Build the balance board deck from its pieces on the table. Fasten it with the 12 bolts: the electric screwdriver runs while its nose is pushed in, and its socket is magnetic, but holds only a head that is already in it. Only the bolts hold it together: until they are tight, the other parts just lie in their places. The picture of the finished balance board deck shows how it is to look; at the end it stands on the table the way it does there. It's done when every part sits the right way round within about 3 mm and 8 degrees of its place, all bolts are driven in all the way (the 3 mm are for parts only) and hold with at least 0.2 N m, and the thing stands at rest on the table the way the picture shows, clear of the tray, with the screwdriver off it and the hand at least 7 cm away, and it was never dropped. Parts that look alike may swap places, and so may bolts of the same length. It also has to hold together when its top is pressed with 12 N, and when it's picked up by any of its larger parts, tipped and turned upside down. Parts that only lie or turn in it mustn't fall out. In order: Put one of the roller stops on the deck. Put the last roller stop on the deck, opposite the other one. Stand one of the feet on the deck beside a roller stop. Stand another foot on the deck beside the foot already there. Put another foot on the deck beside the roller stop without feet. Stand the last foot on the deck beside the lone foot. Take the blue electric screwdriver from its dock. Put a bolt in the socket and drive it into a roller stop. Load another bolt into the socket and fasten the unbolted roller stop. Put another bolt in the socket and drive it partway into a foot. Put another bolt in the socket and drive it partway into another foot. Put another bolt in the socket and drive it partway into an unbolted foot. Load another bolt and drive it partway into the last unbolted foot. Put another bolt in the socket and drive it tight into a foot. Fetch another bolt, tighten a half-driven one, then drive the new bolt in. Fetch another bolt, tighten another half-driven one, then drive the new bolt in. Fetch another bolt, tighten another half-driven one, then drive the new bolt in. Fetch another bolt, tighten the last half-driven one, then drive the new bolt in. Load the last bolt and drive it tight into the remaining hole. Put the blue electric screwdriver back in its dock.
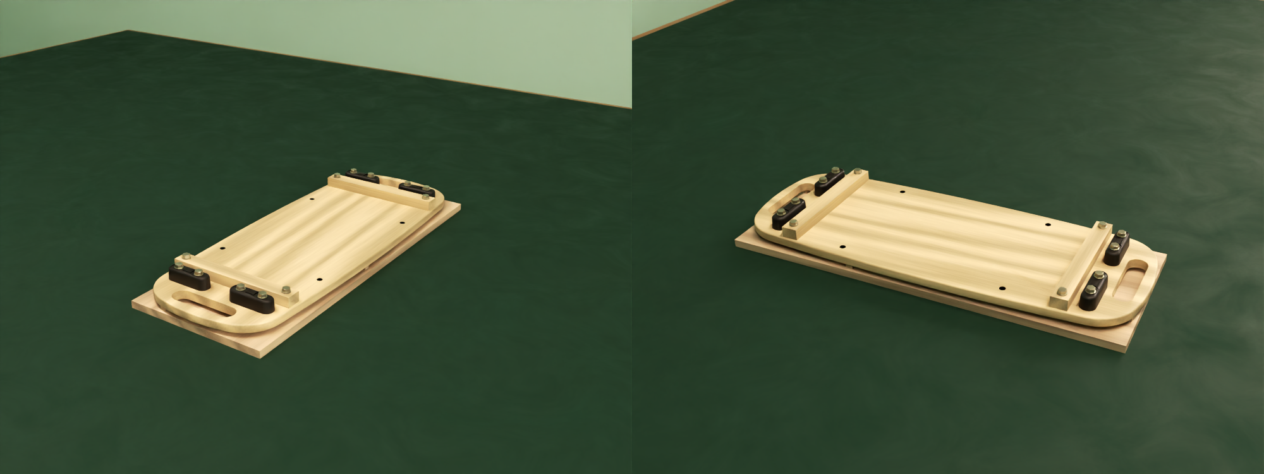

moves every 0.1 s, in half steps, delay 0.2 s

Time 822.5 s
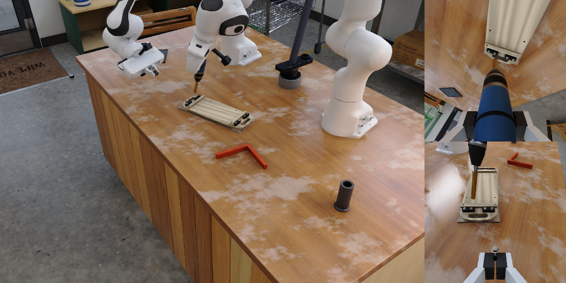C537 R440698623573539444439502421002e469588695 L484672598484593533462525411036e595567571

R519518433484516484500 L416442499482450481500
R520514452489510491500 L416444503483444483500
R517508468495506496500 L419450511485440486500
R512506482 L425454519487438489500
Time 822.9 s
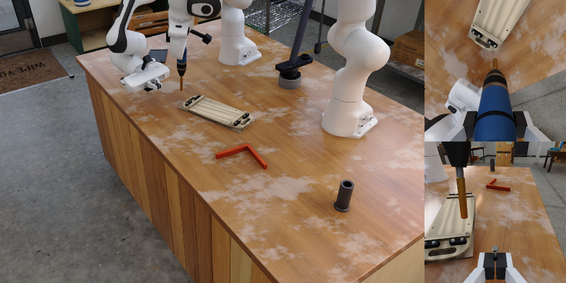C537 R444702605570517430429502430002e462598691 L467660596494599514495513401036e583572568

R507504493 L439464521490444490500
R503502498 L452478519494454492500
L468494513497468495500
L481506508499484498500
